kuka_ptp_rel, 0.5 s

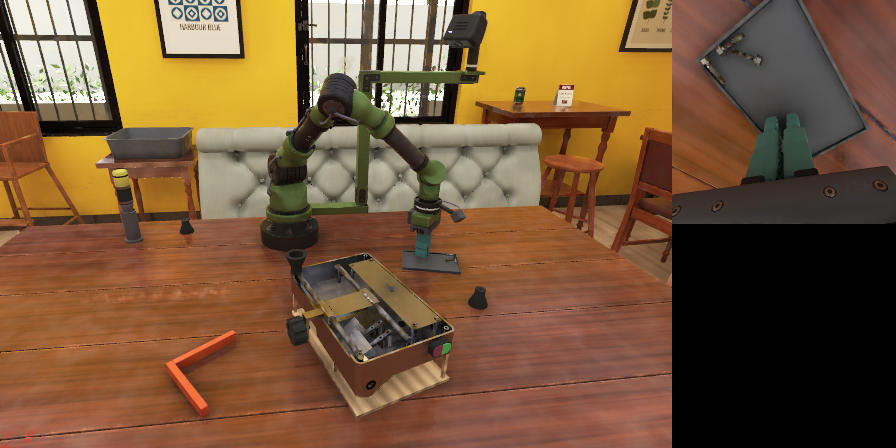R joints -23 44 54 113 -64 57 -140, 159 352 19, 0 0 -100, 77 -64 0, 9. Camera 1075 -6 535, -90 12 -42, 13 99 1

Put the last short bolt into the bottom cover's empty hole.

PTP_REL {A1 0.01, A2 0.30, A3 -0.20, A4 -0.37, A5 -0.06, A6 0.03, A7 -0.38}
GRIP(12.5)
